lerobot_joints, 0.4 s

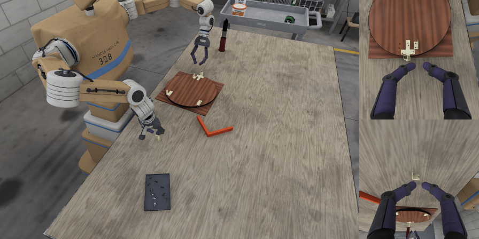R joints 112 39 -123 100 -50 22 -28, 415 -220 57, -3 34 -94, -100 -3 2, 11, tips 0 -14 146, 0 13 147. L joints 103 58 -107 78 -70 35 110, 424 362 81, 0 -50 -87, -100 7 -4, 15, tips 0 16 146, 0 -15 146. Torso joints 404. Base. Camera 760 -808 824, -25 65 -71, 93 37 1
{"right_j1.pos": 111.7, "right_j2.pos": 38.9, "right_j3.pos": -123.5, "right_j4.pos": 99.5, "right_j5.pos": -49.6, "right_j6.pos": 21.8, "right_j7.pos": -28.1, "right_grip.pos": 8, "right_thumb_x.pos": 0.0, "right_thumb_y.pos": -14.0, "right_thumb_z.pos": 145.8, "right_index_x.pos": 0.0, "right_index_y.pos": 13.3, "right_index_z.pos": 146.8, "left_j1.pos": 103.0, "left_j2.pos": 57.9, "left_j3.pos": -107.4, "left_j4.pos": 78.1, "left_j5.pos": -70.3, "left_j6.pos": 34.8, "left_j7.pos": 109.7, "left_grip.pos": 12, "left_thumb_x.pos": 0.0, "left_thumb_y.pos": 15.9, "left_thumb_z.pos": 145.6, "left_index_x.pos": 0.0, "left_index_y.pos": -15.4, "left_index_z.pos": 146.4, "t1.pos": 403.6, "forward.pos": 0.0, "left.pos": 0.0, "turn_left.pos": 0.0}

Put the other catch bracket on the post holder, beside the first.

{"right_j1.pos": 116.3, "right_j2.pos": 33.1, "right_j3.pos": -125.2, "right_j4.pos": 107.9, "right_j5.pos": -52.3, "right_j6.pos": 10.8, "right_j7.pos": -56.4, "right_grip.pos": 8, "right_thumb_x.pos": 0.0, "right_thumb_y.pos": -13.4, "right_thumb_z.pos": 145.9, "right_index_x.pos": 0.0, "right_index_y.pos": 13.0, "right_index_z.pos": 146.5, "left_j1.pos": 103.5, "left_j2.pos": 58.0, "left_j3.pos": -107.3, "left_j4.pos": 78.3, "left_j5.pos": -70.6, "left_j6.pos": 34.9, "left_j7.pos": 109.7, "left_grip.pos": 12, "left_thumb_x.pos": 0.0, "left_thumb_y.pos": 16.0, "left_thumb_z.pos": 145.6, "left_index_x.pos": 0.0, "left_index_y.pos": -15.2, "left_index_z.pos": 146.5, "t1.pos": 400.4, "forward.pos": 0.0, "left.pos": 0.2, "turn_left.pos": 0.0}
